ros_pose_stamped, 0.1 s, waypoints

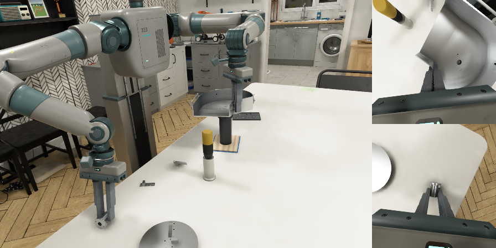R 376 -606 20, 8 -24 -97, -96 -29 0, 24. L 568 -68 194, 0 1 -100, -83 56 0, 3. Base. Camera 925 -927 563, -52 74 -42, 83 55 -8
right_pose: {position: {x: 0.3755, y: -0.6056, z: 0.0205}, orientation: {x: 0.798, y: -0.589, z: 0.104, w: 0.077}}
right_gripper: {position: 0.0239}
left_pose: {position: {x: 0.5677, y: -0.0683, z: 0.1943}, orientation: {x: -0.468, y: 0.884, z: 0.004, w: 0.005}}
left_gripper: {position: 0.0027}
base: {forward: 0.0000, left: 0.0000, turn_left: 0.000}

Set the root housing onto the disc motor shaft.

right_pose: {position: {x: 0.3753, y: -0.6056, z: 0.0192}, orientation: {x: 0.798, y: -0.589, z: 0.105, w: 0.078}}
right_gripper: {position: 0.0142}
left_pose: {position: {x: 0.5674, y: -0.0670, z: 0.1949}, orientation: {x: -0.467, y: 0.884, z: 0.014, w: -0.003}}
left_gripper: {position: 0.0000}
base: {forward: 0.0000, left: -0.0001, turn_left: -0.001}
